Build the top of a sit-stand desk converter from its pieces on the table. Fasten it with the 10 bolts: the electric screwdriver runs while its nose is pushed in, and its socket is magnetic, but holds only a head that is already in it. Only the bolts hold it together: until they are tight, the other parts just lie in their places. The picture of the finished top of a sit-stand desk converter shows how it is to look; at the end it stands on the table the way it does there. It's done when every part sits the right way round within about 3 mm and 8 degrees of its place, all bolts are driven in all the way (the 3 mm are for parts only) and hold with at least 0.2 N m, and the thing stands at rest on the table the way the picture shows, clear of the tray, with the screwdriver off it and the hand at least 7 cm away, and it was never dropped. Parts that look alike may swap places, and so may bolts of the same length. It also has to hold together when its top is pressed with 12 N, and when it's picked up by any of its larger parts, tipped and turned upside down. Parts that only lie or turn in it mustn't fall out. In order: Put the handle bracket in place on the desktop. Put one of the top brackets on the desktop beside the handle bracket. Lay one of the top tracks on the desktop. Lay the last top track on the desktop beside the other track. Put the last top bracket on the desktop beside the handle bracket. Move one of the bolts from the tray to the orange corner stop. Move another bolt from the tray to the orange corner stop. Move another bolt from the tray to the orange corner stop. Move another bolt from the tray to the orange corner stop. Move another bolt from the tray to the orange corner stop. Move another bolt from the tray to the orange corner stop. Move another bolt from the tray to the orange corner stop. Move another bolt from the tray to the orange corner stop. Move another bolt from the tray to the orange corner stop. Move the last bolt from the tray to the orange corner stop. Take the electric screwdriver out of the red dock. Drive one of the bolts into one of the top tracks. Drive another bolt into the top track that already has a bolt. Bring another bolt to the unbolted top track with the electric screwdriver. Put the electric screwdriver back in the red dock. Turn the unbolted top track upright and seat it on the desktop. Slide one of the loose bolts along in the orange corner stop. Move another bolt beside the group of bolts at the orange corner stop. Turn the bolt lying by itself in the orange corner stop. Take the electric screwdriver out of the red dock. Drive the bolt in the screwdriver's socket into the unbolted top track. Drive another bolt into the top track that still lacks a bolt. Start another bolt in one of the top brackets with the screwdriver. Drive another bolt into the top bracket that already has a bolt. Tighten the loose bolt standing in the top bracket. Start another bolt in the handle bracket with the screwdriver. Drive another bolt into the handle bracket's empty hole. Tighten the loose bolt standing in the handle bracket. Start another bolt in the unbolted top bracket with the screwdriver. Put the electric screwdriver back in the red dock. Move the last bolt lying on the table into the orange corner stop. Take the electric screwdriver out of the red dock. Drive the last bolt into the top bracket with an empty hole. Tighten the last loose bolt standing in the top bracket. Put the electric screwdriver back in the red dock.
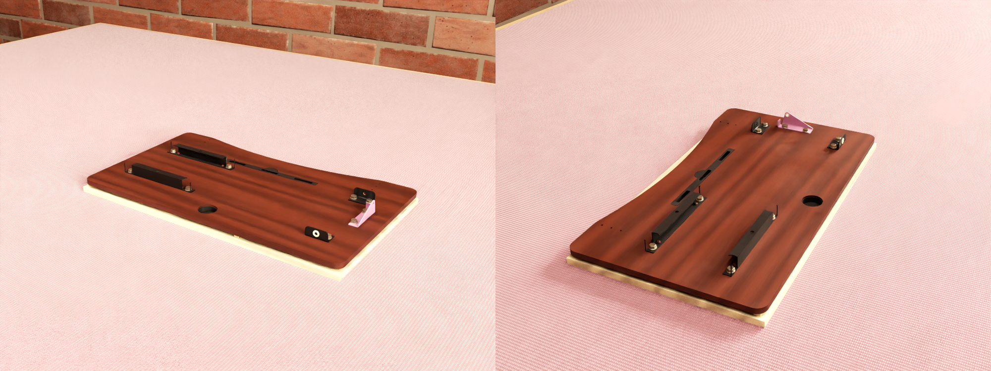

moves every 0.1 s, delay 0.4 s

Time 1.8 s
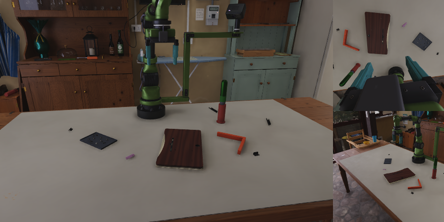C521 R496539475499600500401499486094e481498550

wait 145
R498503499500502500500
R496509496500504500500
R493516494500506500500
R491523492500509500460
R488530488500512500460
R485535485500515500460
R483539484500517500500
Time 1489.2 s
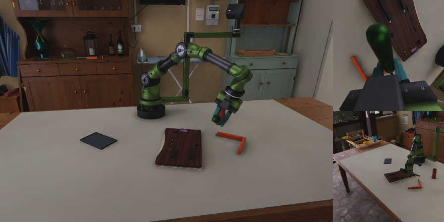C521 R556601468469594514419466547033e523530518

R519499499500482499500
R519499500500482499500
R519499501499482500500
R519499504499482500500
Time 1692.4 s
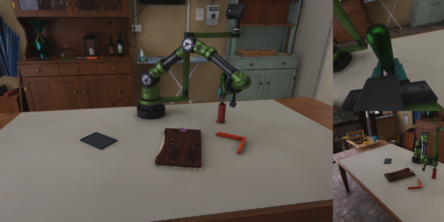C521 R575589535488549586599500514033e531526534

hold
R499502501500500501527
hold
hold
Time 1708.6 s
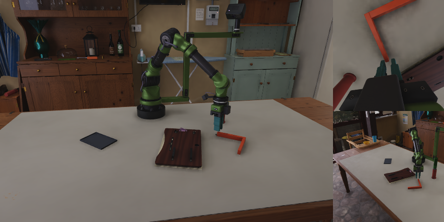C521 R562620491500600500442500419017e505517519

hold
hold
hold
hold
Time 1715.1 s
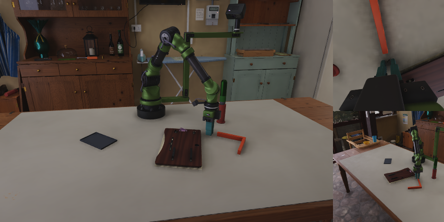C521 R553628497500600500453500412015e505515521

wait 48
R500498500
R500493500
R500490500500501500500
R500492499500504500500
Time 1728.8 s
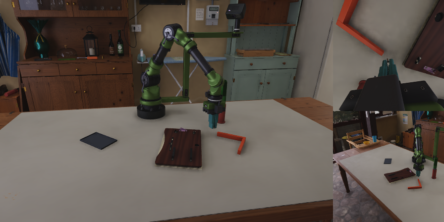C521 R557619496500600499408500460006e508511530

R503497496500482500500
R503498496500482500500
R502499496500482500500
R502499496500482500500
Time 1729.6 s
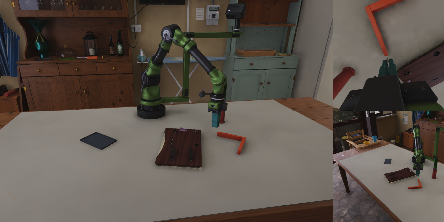C521 R559616492500600500444500417006e506512526

R503500496500482500500
R503500496500481500500
R502500496500482500500
R502501497500482500500
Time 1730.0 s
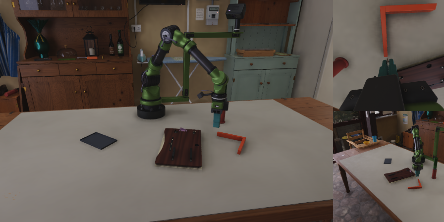C521 R560616491500600500470500405006e505513524

R503501497500482500500
R503501496500482500500
R503501496500482500500
R502501496500482500500
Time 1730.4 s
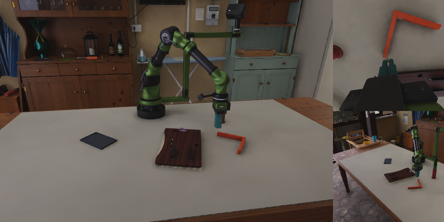C521 R561615489500600500498500400006e505515522

R502501496500481500500
R503501496500482500500
R503502496500482500500
R503503497500482500500
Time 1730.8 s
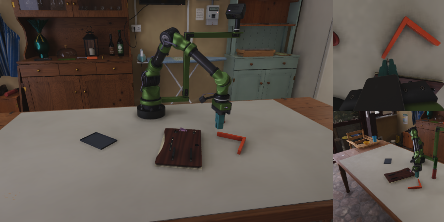C521 R562616487500600500525500403006e505516519

R502503496500482500500
R502503496500482500500
R502504496500482499500
R502505496500482499500
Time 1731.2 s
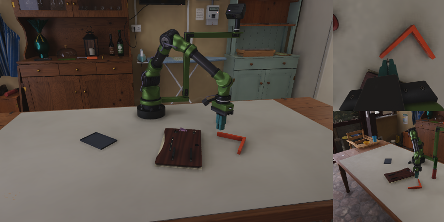C521 R563617485500600500552500414006e505518517

R503506496500483500500
R503507497499486500500
R502507497499489500500
R500508499500493500500
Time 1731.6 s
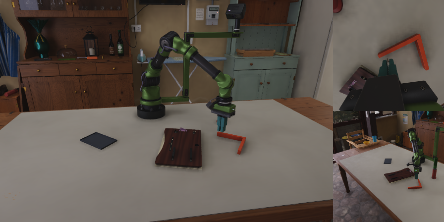C521 R564618484501600500573500432006e504521514

R500506500500496500500
R500503500
hold
hold
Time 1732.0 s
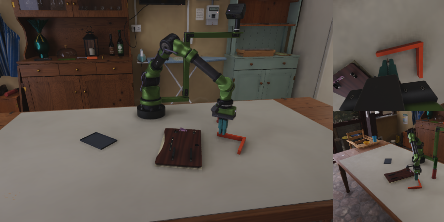C521 R565621482501600499586499450006e505523512

hold
hold
hold
hold
hold
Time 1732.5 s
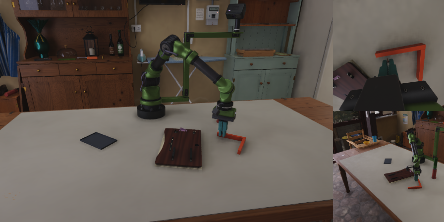C521 R565623482501600499588499453006e505524511

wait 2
R500504500
R501509501
R501511502
R501510502
R501507501
R501505501
R500503500
R500501500500500500504
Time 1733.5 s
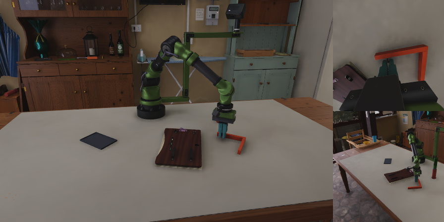C521 R565626483501600499588499453006e506525510

hold
R500500500
hold
hold
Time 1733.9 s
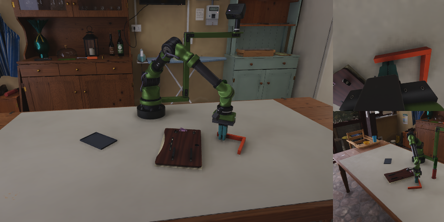C521 R566628483501600499588499453006e507527510

R500497500
R500494500
R500494500
R500495500
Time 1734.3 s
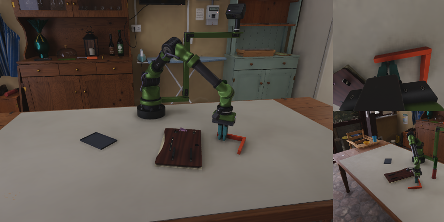C521 R566628483501600499588499453010e507527510

R500496500
hold
hold
hold
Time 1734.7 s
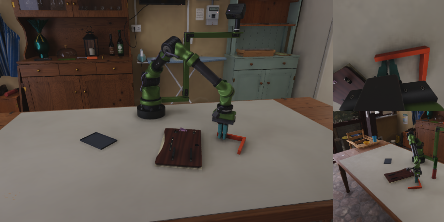C521 R566626483501600499588499453010e506526510

Re503499503
hold
hold
hold
hold
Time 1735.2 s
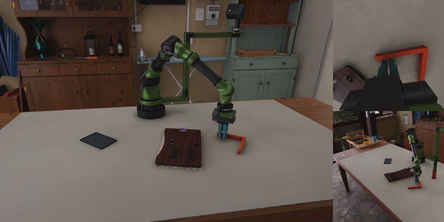C521 R566625483501600499588499453010e506525510

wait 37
R500495500
R500489501
R501485504503499499500
R502483508506497497540
R503482512510496495540
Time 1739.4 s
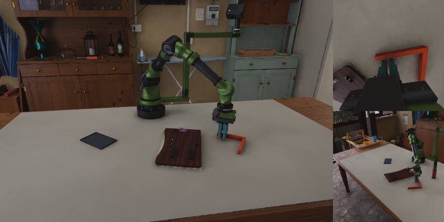C521 R566625483501600499588499453010e507525511

R504481516513495495540
R505480519514495494540
R506479520515494493530
R506479520516494494500
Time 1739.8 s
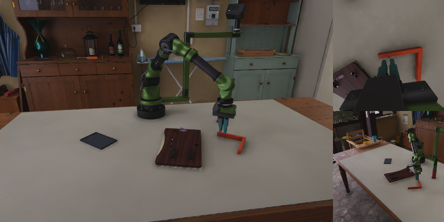C521 R566618485504600505589499455010e504522512

R505480520516494495500
R505481520516494495500
R505482520516494495500
R504484520516494495500
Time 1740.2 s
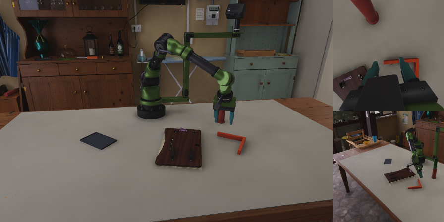C521 R568611492511596524592499462059e498522510

R505484520516495495500
R505483520516495496500
R505482520517494496500
R504483519517494497500
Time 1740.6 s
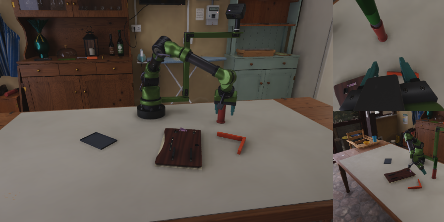C521 R571601502515585550596500471060e496526506

R503484518516494497500
R502486516513495498500
R502489513511496499500
R502492509508497499500
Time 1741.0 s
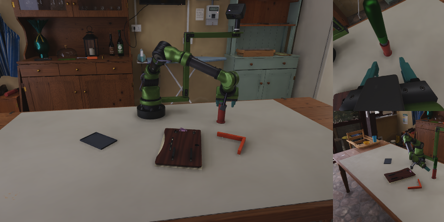C521 R573594511516569571598499479060e496531502

R501495506506498499500
R500497503
R500499501
hold
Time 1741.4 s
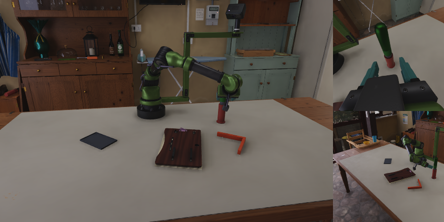C521 R574588517512554584599499486060e498536499

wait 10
R500503504
R501506509
R501508515
R501510518
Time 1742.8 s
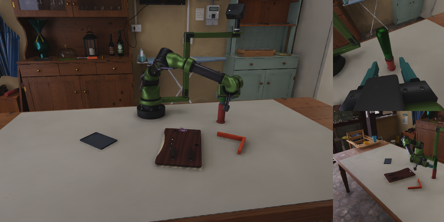C521 R574587519511551586599499488060e499537498

R501511518
R502511518
R502510517
R501509515
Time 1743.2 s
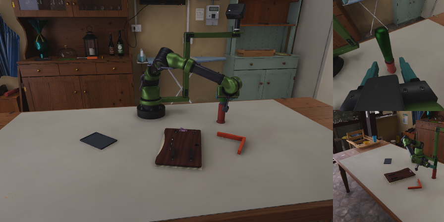C521 R575590524511551586599499488060e498537499

R501507513
R501505510
R501503505
R500501502500500500460
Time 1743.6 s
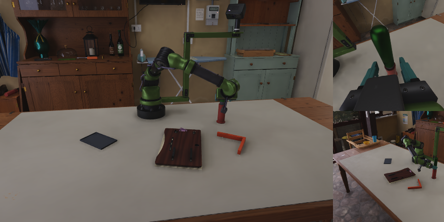C521 R576594531511550586599499488060e499537499

R500500500500500500460
R500500500500500500460
R500500500500500500460
R500500500500500500460
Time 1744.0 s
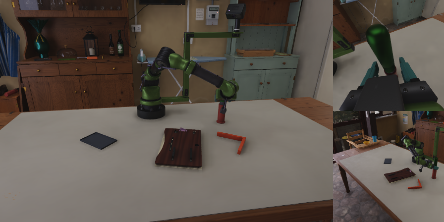C521 R576596535511551586599499487060e499537499

hold
hold
hold
hold
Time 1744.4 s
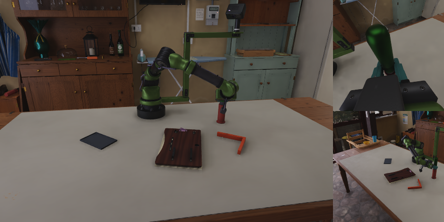C521 R576596535511550586599499487032e499537499

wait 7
Re496508494
hold
hold
hold
R500498500
R500493500
R500486500
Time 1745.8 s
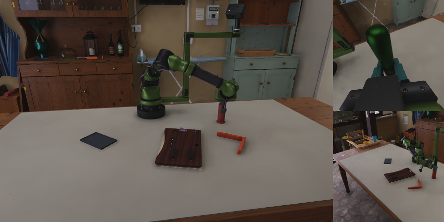C521 R576596535511551586599499488032e498539498

R500478499
R500472499
R500465500
R500460501
R500460500
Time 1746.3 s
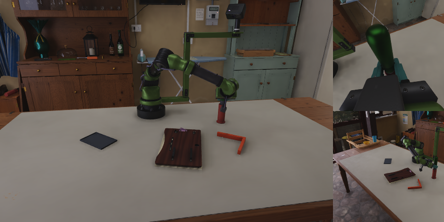C521 R576594535511551585599499487032e498537498

R500466500
R500474500
R500482500
R500491500
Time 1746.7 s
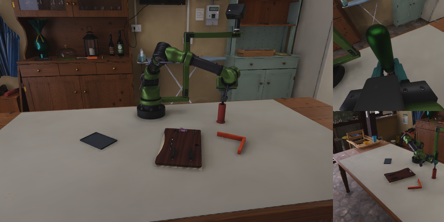C521 R576579535511551585599499487032e496531502

hold
hold
hold
hold
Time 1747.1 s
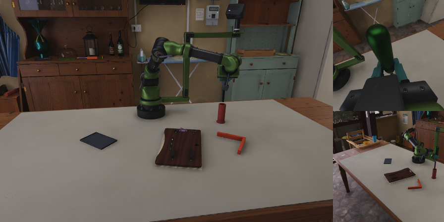C521 R576567535511551585599499487032e495527505

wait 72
R500499499500501500500
R500500498499502500500
R500501496497505501500
R500502493495508501500
R499502491493510502500
